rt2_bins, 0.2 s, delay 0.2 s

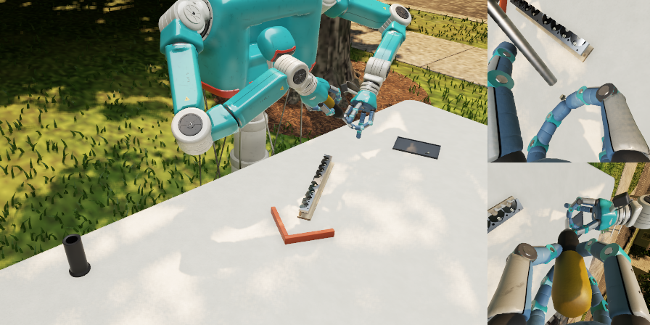R 322 16 233, 4 77 -64, 63 48 62, 26, tips 0 -19 123, 21 0 122, 0 21 123, -19 0 123. L 326 160 107, 17 -64 -75, -97 -26 0, 0, tips 0 5 111, 77 0 121, 0 -6 111, -82 0 119. Base. Camera 1002 -911 734, -64 56 -53, 66 75 0

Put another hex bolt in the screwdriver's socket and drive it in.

0 128 130 127 128 128 128 232 128 128 128 128 128 128 128 128 128 128 128 128 128 127 128 128 128 128 255 128 128 128 128 128 128 128 128 128 128 128 128 128 128 128
